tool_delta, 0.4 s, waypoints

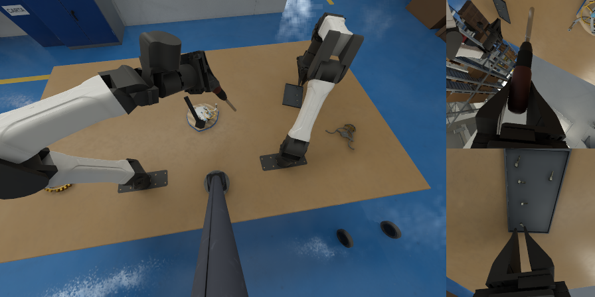R 402 578 606, 1 100 -1, -100 1 3, 14. L -34 364 377, 55 39 73, -81 44 38, 34. Camera 621, 0 92 39, 100 0 0

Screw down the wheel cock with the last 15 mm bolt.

R491505498500500467499 L500500500500500500490
